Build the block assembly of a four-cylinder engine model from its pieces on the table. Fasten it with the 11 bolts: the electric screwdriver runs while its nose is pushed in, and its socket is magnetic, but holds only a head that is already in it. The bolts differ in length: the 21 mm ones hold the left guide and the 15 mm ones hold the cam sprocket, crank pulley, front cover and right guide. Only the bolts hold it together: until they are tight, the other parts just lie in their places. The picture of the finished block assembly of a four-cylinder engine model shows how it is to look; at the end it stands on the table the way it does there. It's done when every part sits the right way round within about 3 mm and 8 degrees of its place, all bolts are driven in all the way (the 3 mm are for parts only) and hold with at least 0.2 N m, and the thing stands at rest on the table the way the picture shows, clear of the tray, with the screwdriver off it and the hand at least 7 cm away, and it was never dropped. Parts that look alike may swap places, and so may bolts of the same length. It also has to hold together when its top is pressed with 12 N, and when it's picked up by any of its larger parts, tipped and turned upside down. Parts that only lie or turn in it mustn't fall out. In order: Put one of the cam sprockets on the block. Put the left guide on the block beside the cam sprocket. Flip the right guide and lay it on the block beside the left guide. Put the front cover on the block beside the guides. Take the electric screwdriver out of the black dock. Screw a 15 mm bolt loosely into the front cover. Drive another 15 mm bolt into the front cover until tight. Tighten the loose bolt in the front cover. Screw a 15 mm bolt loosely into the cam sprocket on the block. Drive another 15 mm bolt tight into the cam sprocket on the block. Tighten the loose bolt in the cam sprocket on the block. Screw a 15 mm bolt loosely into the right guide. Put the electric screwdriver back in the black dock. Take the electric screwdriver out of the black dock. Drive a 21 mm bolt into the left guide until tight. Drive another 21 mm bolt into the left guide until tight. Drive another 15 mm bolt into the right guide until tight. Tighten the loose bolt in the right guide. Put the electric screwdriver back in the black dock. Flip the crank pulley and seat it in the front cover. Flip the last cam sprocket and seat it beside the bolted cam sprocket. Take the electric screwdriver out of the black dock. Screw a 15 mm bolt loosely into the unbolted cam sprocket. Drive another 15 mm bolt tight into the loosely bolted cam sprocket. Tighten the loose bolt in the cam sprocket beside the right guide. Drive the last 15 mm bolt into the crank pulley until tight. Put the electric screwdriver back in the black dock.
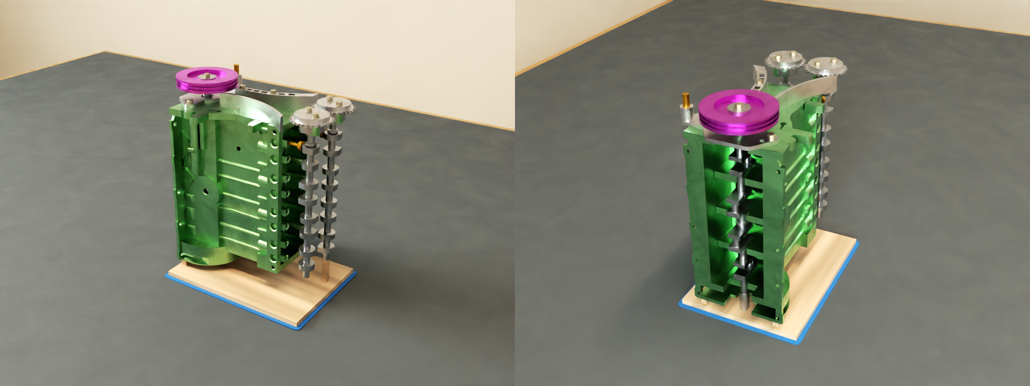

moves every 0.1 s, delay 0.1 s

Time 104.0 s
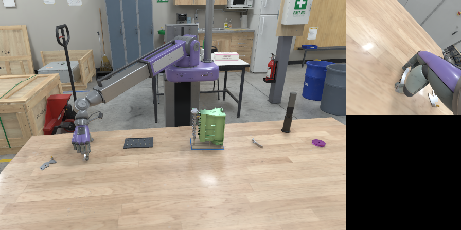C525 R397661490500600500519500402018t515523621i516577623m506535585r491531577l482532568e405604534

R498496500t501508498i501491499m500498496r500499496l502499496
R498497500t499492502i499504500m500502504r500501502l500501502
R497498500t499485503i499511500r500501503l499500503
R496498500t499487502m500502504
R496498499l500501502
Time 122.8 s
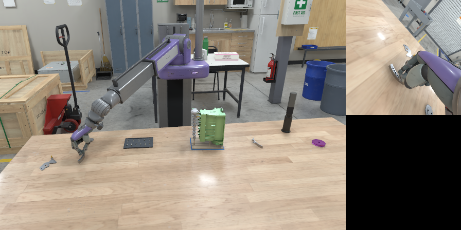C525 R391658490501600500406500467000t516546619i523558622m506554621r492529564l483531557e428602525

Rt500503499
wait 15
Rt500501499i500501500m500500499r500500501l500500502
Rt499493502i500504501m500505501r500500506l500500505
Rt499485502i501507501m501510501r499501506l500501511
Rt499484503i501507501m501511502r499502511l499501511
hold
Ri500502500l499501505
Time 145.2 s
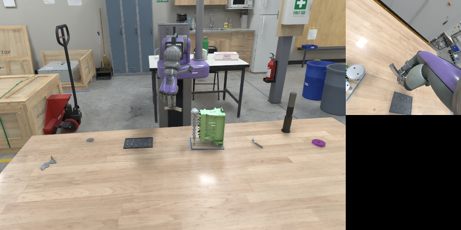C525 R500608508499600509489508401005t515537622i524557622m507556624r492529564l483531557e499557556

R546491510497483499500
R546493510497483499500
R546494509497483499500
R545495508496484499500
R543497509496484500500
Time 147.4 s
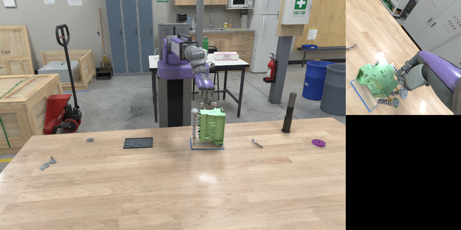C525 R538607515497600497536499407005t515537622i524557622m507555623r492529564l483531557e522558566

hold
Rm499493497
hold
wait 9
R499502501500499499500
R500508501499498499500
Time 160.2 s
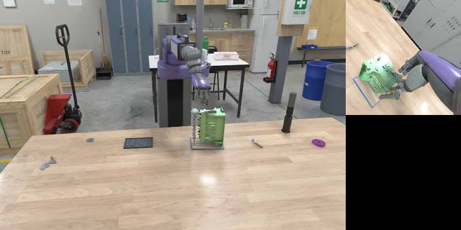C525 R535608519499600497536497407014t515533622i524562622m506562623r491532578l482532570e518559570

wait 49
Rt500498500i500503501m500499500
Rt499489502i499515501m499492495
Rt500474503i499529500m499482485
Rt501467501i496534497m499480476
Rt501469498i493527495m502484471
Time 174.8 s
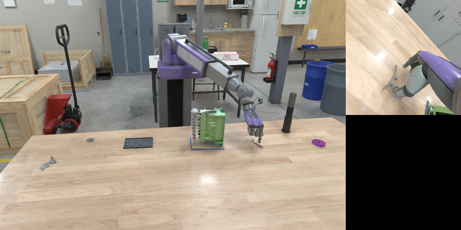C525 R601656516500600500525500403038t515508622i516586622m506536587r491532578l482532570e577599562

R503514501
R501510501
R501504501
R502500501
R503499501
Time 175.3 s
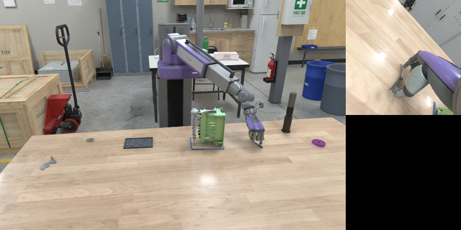C525 R603661516500600500525500403038t515508622i516586622m506536587r491532578l482532570e578603562

R503499501
R503499502
R503499502
R503499501t500501500
R503499501
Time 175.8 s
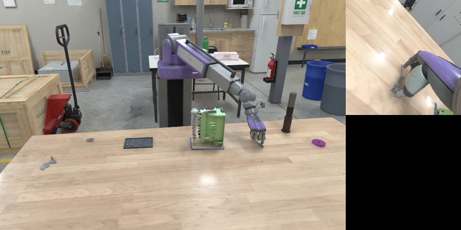C525 R605661517500600500525500403038t515508622i515586622m506536587r491532578l482532570e580603562

R503499501
R503499502
R503499502
R503499502
R503500501
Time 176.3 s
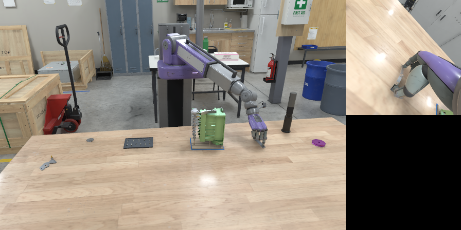C525 R607661517500600500525500403037t515509622i515586622m506536587r491532578l482532570e582603563

R504500501
R504500501
R503498502
R502494502
R501490501
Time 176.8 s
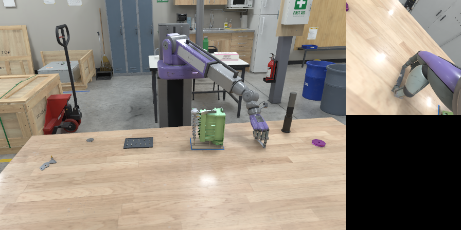C525 R609661518500600500525500403037t515509622i515586622m506536587r491532578l482532570e583603563

R500486501
R499486501
hold
hold
hold
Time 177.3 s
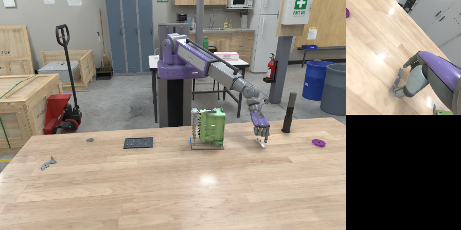C525 R609656518500600500525500403037t515509622i515586622m506536587r491532578l482532570e583599563

R499499500
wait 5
R497497501t500502500i500489501
R494493501t500503500i500488501
R491490501
R491490500t500502500i500495500
R494492500i500495500
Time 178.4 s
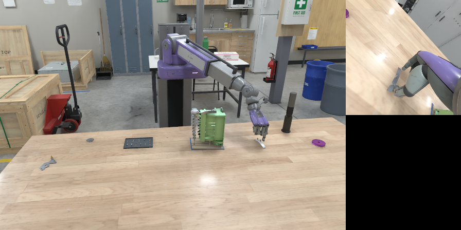C525 R607654518500600500525500403029t515512622i516575623m506536587r491532578l482532570e581596564

Rt500502500i500493500
R499498500t500504500i500493500
Rt500504500i500493499
Rt500504500i500494499
Rt500505500
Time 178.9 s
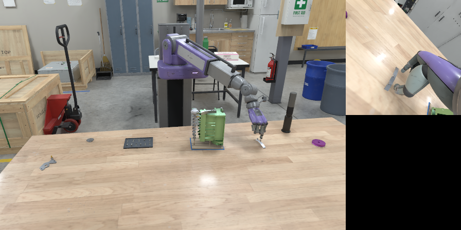C525 R606653518500600500525500403019t515516622i516565623m506536587r491532578l482532570e580596563

Rt500505500i500501500
Rt500505500i500501500
Rt500506500
Rt500506500i500501500
Rt500506500i500504501
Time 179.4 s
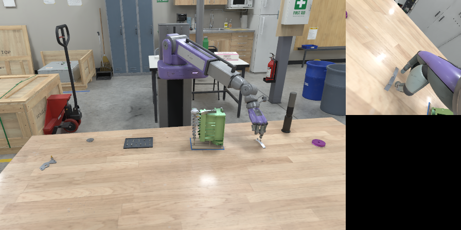C525 R606653518500600500525500403012t515523622i516564622m506536587r491532578l482532570e580596563

Rt499505500i499507501
Rt499505500
Rt500505500
Rt500505500
Rt500505500
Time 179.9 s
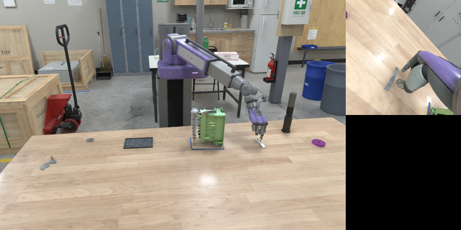C525 R606653518500600500525500403007t515532622i515570623m506536587r491532578l482532570e581596564

Rt500504500
Rt500504500
Rt500503500
Rt500505498i501489499m500500499
Rt502515493i503477495m500498496r500499496l501499497
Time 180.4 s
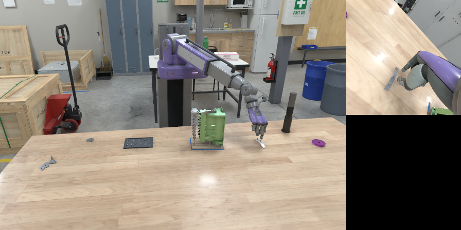C525 R606653518500600500525500403000t515538622i515570623m506536587r491532578l482532570e581596564

Rt504525486i506467489m500498496l501499496
Rt504528484i506470486m500498496r500499496l502499496
Rt503523488i505477489m500498496r500499496l502500496
Rt503521490i504480491m501498496r500499496l501500496
Rt502518491i503482492m501498496r500499496l501499496
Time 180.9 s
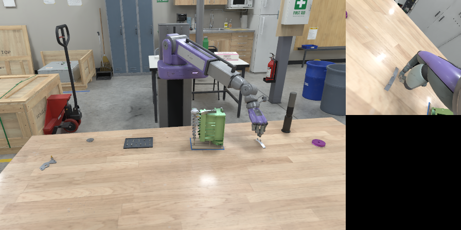C525 R606653518500600500525500403000t516545619i517554620m506536584r491530574l483531565e581596564

Rt502515493i503485494m500498496r500499496l500499496
Rt501511495i502488496m500498496r500499496l500500496
Rt500509497i499491497m500498496r500499496
Rt498494503i496504501m500501503r500502507l500501508
Ri498503500m500501503l499501509
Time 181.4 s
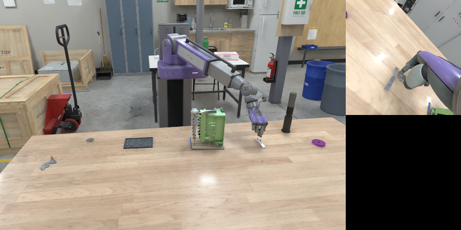C525 R606653518500600500525500403000t517544620i519554621m506535581r491529568l483531559e581596564

Rm500501503
Rr500501503
Rt499499500m500500502l500501504
hold
Rm500500502r500500501
hold
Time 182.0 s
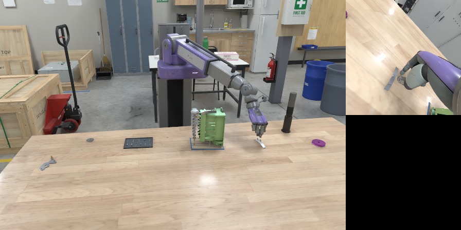C525 R606653518500600500525500403000t515539622i517557621m506536586r491531579l482532570e581596564

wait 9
R499502501
R500509500500501500500
R500514500
R500514500
R500511500
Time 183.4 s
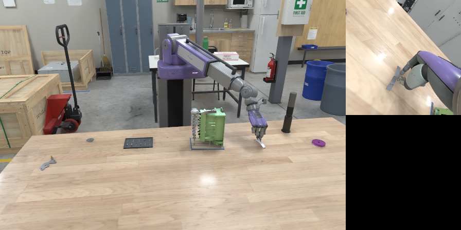C525 R606657518500600500525500403000t515539622i517557621m506536586r491531579l482532570e581600563

R502506501
R503501501
R504498502
R504498501
R504499501
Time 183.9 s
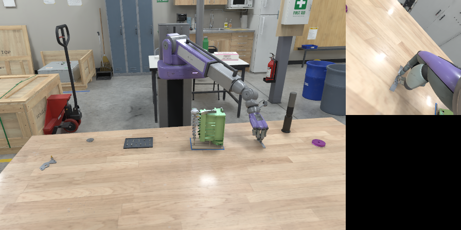C525 R608659518500600500525500403000t515539622i517557621m506536586r491531579l482532570e582601563

R504499502
R504499502
R504499502
R505499502
R505500502
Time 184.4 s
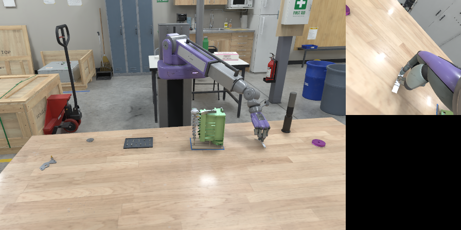C525 R610659519500600500525500403000t515538622i517557621m506536586r491531579l482532570e585601564

R504500502
R503499501
R504499501
R504498501
R503496502
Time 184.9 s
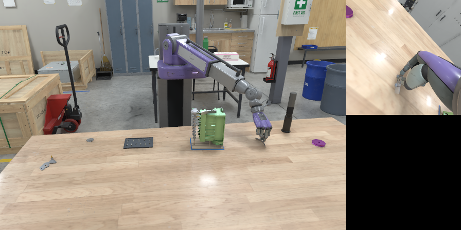C525 R613659519500600500525500403000t515538622i517557621m506536586r491531579l482532570e587601564

R501491501
R500486501
R499486501
R499491501
hold
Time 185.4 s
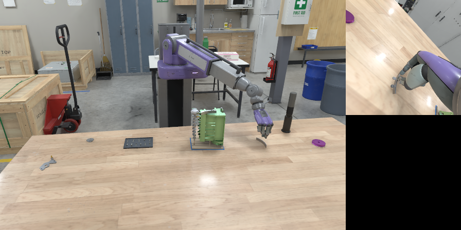C525 R614654520500600500525500403000t515538622i517557621m506536586r491531579l482532570e587597565

hold
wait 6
B497500500
B488500500
B481500500
B482500500
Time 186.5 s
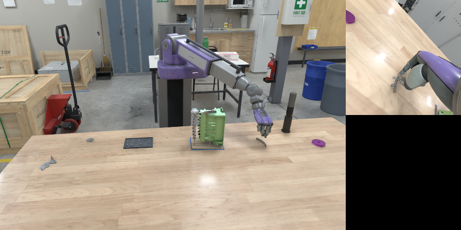C525 R613655523500600500525500403000t515538622i517557621m506536586r491531579l482532570e587597569

hold
hold
hold
hold
hold
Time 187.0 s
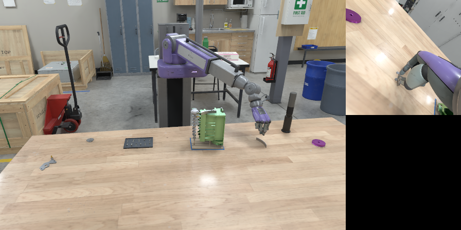C525 R613654526500600500525500403000t515538622i517557621m506536586r491531579l482532570e587597571

hold
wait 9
Rt500496501i499506502m500501503
Rt499483503i500520503m499509517
Rt500469503i503533501m498534533
Rt500460499i504537497m500556532
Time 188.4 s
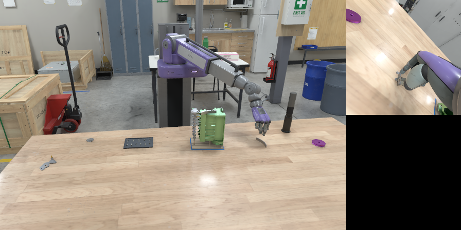C525 R613654526500600500525500403003t515533623i516565623m506538592r491531579l482532570e587597571

Rt501469497i505525496m501555517
Rt500481497i505514497m502535504
Rt500492498m501517499
hold
hold
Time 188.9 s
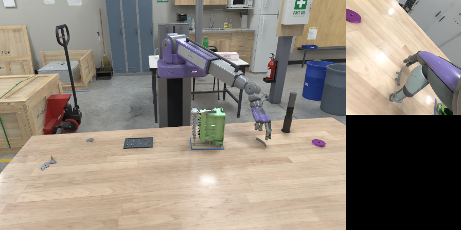C525 R613654526500600500525500403093t515491623i523603619m506602623r491531579l482532570e587597571

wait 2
R499499500500499500500t500502500i500499500m500498500
R500498498500494500500t500506500i500496501m500495500
R500498497500488500500t500509500i500493502m500491500
R500497496500485500500t500510500i500491503m500490500
R500498495500484499500t500510500m500489500
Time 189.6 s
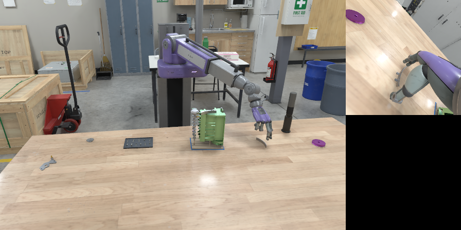C525 R613654525500600500535500406085t515498622i524598621m506598623r491531579l482532570e584597569

R500498495500484499500t500511500i500493502m500489500
R500498495500484500500t500511500i500492501m500489500
R500497496500485500500t500508500i500491501m500489500
R500498496500485500500t500506500i500490500m500489500
R500498496500485499500t500505500i500490500m500489500
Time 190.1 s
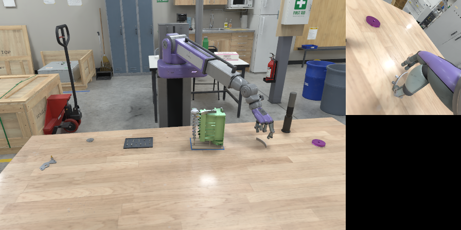C525 R614654523500600500557500418057t515512622i524586623m506583623r491531579l482532570e581597564

R501498495500484499500t500505500i500490500m500489500
R501498495500484499500t500506500i500490500m500489500
R500498495500483500500t500507500i500489500m500495500
R500498495500482500500t500507500i500494500m500496500
R500497495500481500500t499507500i500494500
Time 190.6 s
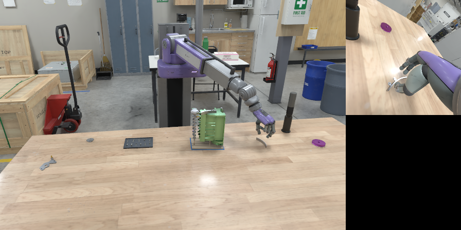C525 R614653520500600500577500436033t516521622i524570623m506566623r491531579l482532570e577597556

R500497494500481499500
R501497494500481499500t500505500
R501497494500481500500t500502499i500498499m500499499
R500497494500481500500t501507498i499496499m500496499r500499498l500500499
R500498495500481500500t500502500i500501500m501500500r500500499l500500501
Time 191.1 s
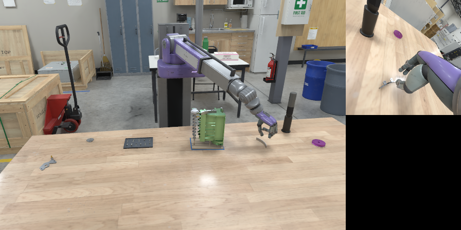C525 R615652517500600499595500467019t515529622i524563623m506564622r491531579l482532570e576596543

R501498495500481500500i500502501m500501501
R501498494501481500500
R500498494501481500500m500501500
R500498495500483500500
R500498496500486500500i500499500
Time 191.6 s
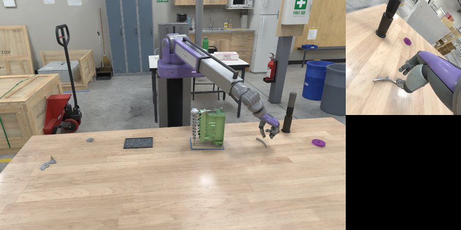C525 R616652514500600499600500500019t515531622i524565623m506564623r491531578l482532571e577596532

R500498498500492500500
hold
hold
hold
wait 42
R497504502
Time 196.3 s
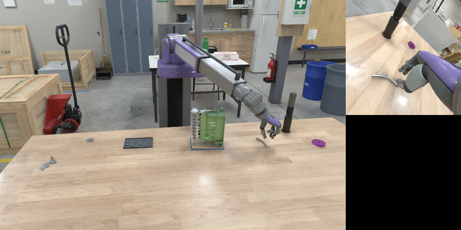C525 R616652513500600499600500510018t515530622i524564623m507564623r491531578l482532571e578596529

R493514505
R491520506500499500500
R493521505
R496517502
R498513502
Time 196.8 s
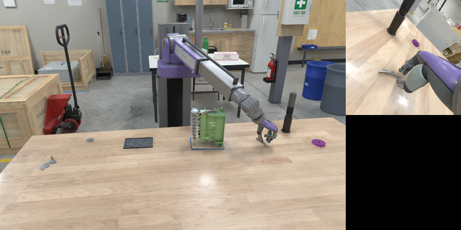C525 R614661515500600499599501511018t515530622i524564623m507564623r491531578l482532571e576604530

R499507502
hold
R499499501
Rt500501500
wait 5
R500498500
R500497500t500504500i500495499m500497500
Rt500506500i500494499m500495500
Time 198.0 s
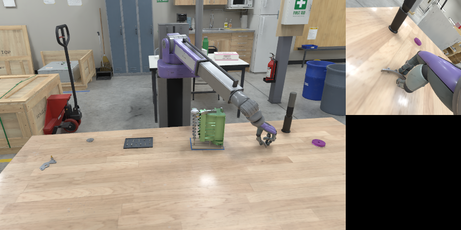C525 R614663515499600499599501511018t515531622i524564623m507564623r491531578l482532571e576605530

hold
Rt500505500m500495500
Rt500505500i500496499m500495500
Rt500505500i500496499m500495500
Rt500505500i500496499m500495500
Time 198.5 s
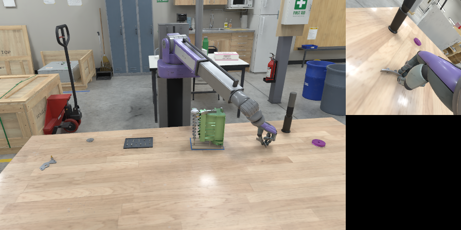C525 R614662515499600499599501511002t515539622i524556622m507556623r491531578l482532571e576605530

Rt500501499i499500500m500499500
Rt501506497i499498499m499498498r500499498l500500499
Rt501510495i499496499m499495497r500499496l501499496
Rl502499496
Rr500499496l502500496
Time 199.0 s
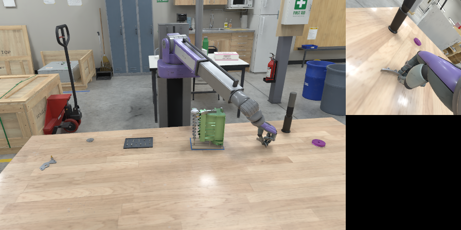C525 R614662515499600499599501511000t515541622i523555621m506555623r491531577l482532569e576605530

Rt501508497m500496498r500499496l502500496
Rr500499496l501499496
Rr500499496l501499496
Rr500499496l500499496
Rr500499496
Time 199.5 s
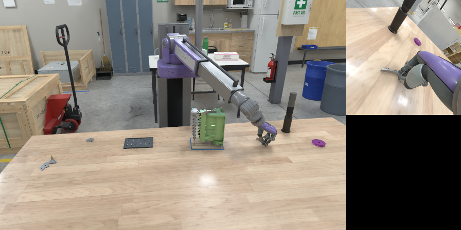C525 R614662515499600499599501511000t515541622i523555621m506555622r492529571l484530561e576605530

Rr500499496l500500498
R499497501r500499496l500501498
R499495501r500500496
R499494501
R499494500r500501497
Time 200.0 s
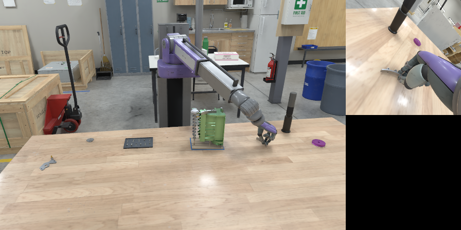C525 R614661515500600499599501511000t515541622i523555621m506555622r492528566l483531557e576604530

R499494500
R499493500
R499493501t500508497
R499494501
R499496501
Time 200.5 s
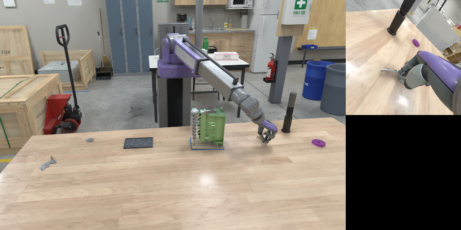C525 R614659515499600499599501511000t515541622i523554621m506555622r492529564l483531557e575602530

hold
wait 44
R499494501500501500500
R498487501500502500500
R495482502499506501500
R492481503498511502500
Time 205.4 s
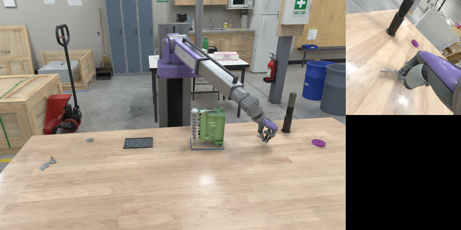C525 R613656515499600499600501509000t515541622i523554621m506555622r492529564l483531557e575598532

R489481505498515502500
R487480505498516502500
R485478504498517502500
R484476503498517502500
R483475503499517501500
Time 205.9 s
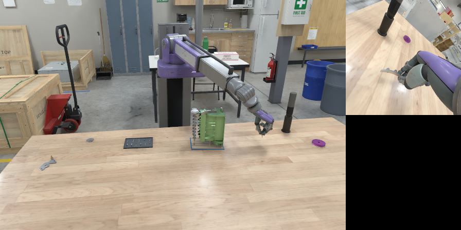C525 R607646516495600497598504482000t515541622i523554621m506555622r492529564l483531557e570588542

R483475502499516501500
R482473502499516501500
R480472502499517500500
R479471503499517500500
R479471503499517500500
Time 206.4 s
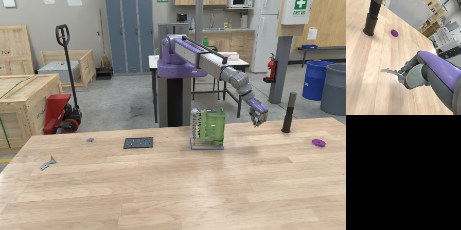C525 R599633517494600497589504455000t515541622i523554621m506555622r492529564l483531557e563577551

R479472503500516500500
R479473503500516499500
R478475503500516499500
R477476503500517499500
R477478503501517500500
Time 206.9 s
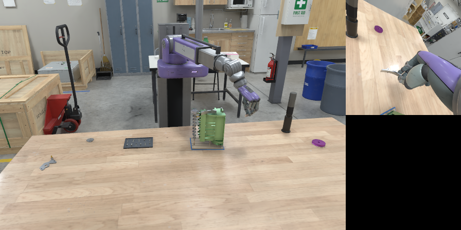C525 R588620519495600499573503431000t515541622i523554621m506555622r492529564l483531557e556567559

R477478503501517500500
R476479504501516500500
R476480505501516499500
R476483504501516499500
R476485503500517499500
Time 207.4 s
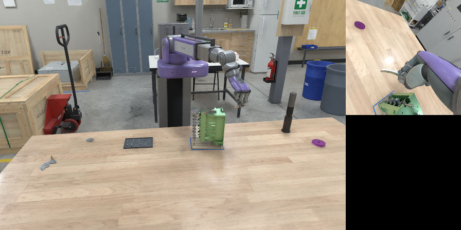C525 R578611520496600502553504415000t515541622i523554621m506555622r492529564l483531557e552560564

R476487503500517500500
R476488503501516500500
R477489502501516500500
R477491502500517500500t500507497
R476493503500517500500
